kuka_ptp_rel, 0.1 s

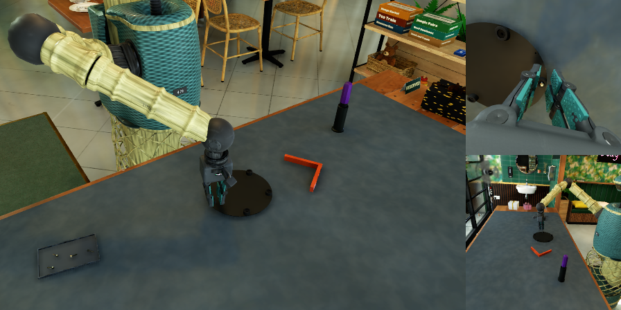R joints 130 34 41 102 -54 -66 -117, 732 -189 57, -9 3 -100, -33 -94 0, 20. Torso joints 429. Camera 1401 -633 830, -63 48 -61, 58 81 3

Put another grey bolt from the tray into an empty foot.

PTP_REL {A1 1.40, A2 1.07, A3 -0.91, A4 1.28, A5 -1.62, A6 1.09, A7 3.06}
SET_torso({t1 1.4})
